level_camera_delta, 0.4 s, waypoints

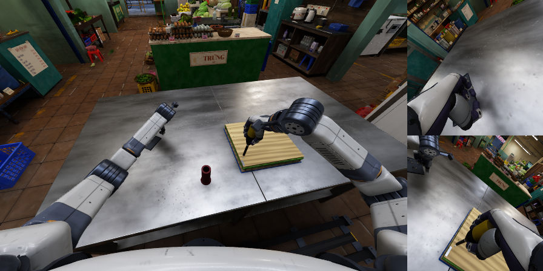R 187 407 355, -5 100 1, -26 -3 97, 27, tips 16 24 124, 24 65 126, 7 66 125, -10 43 56, -22 42 51. L -257 572 531, 0 100 0, 91 0 -42, 3, tips 18 -34 106, 18 -60 108, 7 -43 74, -10 -40 66, -21 -39 60. Base. Head 0 48. Camera 597, 0 74 67, 100 0 0

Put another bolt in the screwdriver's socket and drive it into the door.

R500499500500500500485t502530490i498488496m499487494r500500500l501499501 L500500500500500500501t500499500i500500500m500500500l500500500 B500500500
